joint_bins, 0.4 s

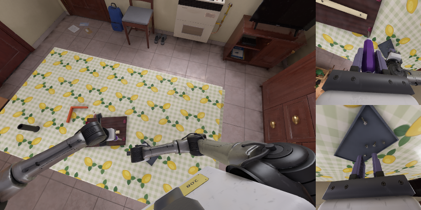R joints 12 3 -72 88 11 -106 -4, 226 35 45, -7 -28 -96, 97 -25 1, 22. L joints 70 45 -103 121 63 -75 62, 384 171 239, 1 -1 -100, -33 -94 0, 29. Torso joints 511. Base. Camera 209 -27 875, 32 -17 -93, -48 -88 0

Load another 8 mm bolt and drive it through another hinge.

128 128 128 128 128 128 128 59 120 125 125 120 120 134 127 0 128 128 128 128
